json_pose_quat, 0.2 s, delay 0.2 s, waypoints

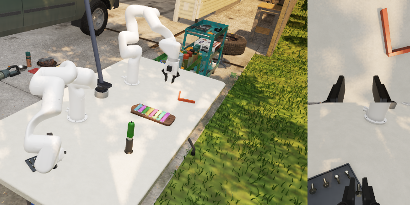R 234 -692 55, -50 70 -51, 76 64 14, 11. L 390 302 150, 0 0 -100, 100 4 0, 45. Camera 1058 -1475 1010, -35 80 -49, 88 46 12
{"right": {"position": [0.234, -0.692, 0.055], "rotation": [0.419, -0.335, -0.801, -0.264], "gripper": 0.011}, "left": {"position": [0.390, 0.302, 0.150], "rotation": [0.000, 0.692, 0.722, -0.001], "gripper": 0.045}}

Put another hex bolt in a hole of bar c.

{"right": {"position": [0.200, -0.609, 0.077], "rotation": [0.404, -0.244, -0.858, -0.204], "gripper": 0.008}, "left": {"position": [0.389, 0.301, 0.150], "rotation": [0.000, 0.692, 0.722, 0.000]}}
